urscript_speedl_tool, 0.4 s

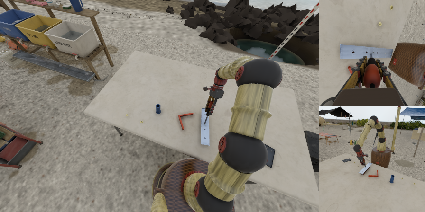R 370 775 440, -10 87 -48, 2 -48 -87, 31. Base. Camera 937, 0 85 53, 100 0 0

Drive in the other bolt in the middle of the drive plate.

speedl(in_tool([0.002, 0.010, -0.004, 0.04, 0.02, -0.04]), a=5)
rq_move(225)
set_base([0.000, 0.000, 0.000])
